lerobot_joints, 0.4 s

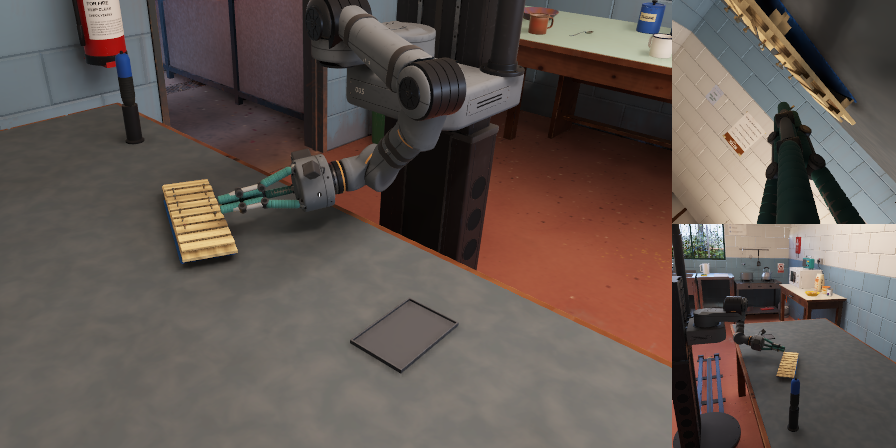R joints 13 -90 94 130 -109 87 -71, 503 -36 79, 86 -49 -14, -12 7 -99, 4. Torso joints 751. Base. Camera 1083 824 612, -62 -61 -49, -71 71 1
{"j1.pos": 12.9, "j2.pos": -89.7, "j3.pos": 94.4, "j4.pos": 129.9, "j5.pos": -109.2, "j6.pos": 86.6, "j7.pos": -70.5, "grip.pos": 3, "t1.pos": 750.8, "forward.pos": 0.0, "left.pos": 0.0, "turn_left.pos": 0.0}

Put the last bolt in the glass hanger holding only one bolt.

{"j1.pos": 14.1, "j2.pos": -92.3, "j3.pos": 107.6, "j4.pos": 121.1, "j5.pos": -112.3, "j6.pos": 92.4, "j7.pos": -68.8, "grip.pos": 0, "t1.pos": 761.1, "forward.pos": 0.0, "left.pos": 0.0, "turn_left.pos": 0.0}
